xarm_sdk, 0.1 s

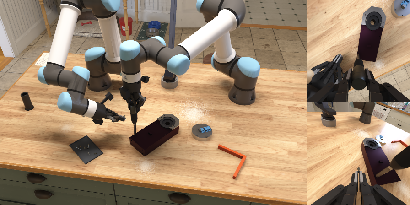R 450 -182 111, -41 68 -60, 73 64 22, 2. L 489 -103 224, -1 0 -100, 50 87 0, 30. Camera 1408 142 1025, -76 -13 -64, -16 99 -1
right.set_servo_cartesian([450.0, -181.8, 110.7, 160.1, -49.9, 146.7])
right.set_gripper_position(22)
left.set_servo_cartesian([488.6, -102.7, 223.7, -179.7, -0.3, 150.0])
left.set_gripper_position(299)

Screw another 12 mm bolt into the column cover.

right.set_servo_cartesian([424.7, -159.2, 115.7, 173.6, -61.3, 127.9])
right.set_gripper_position(9)
left.set_servo_cartesian([488.4, -102.4, 219.7, -179.8, -0.3, 150.0])
left.set_gripper_position(0)
